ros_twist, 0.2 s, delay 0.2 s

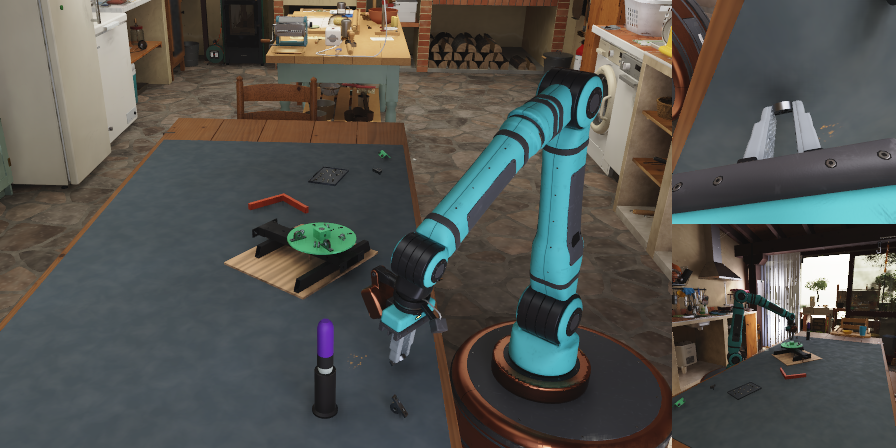R 469 432 37, 11 -9 -99, 64 77 0, 21. Base. Camera 526 1553 846, 6 -90 -43, -100 -7 1

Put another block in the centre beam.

twist: {linear: {x: 0.011, y: -0.006, z: -0.024}, angular: {x: 0.71, y: 0.85, z: 0.00}}
gripper: {position: 0.011}
cmd_vel: {linear: {x: 0.000, y: 0.000}, angular: {z: 0.00}}
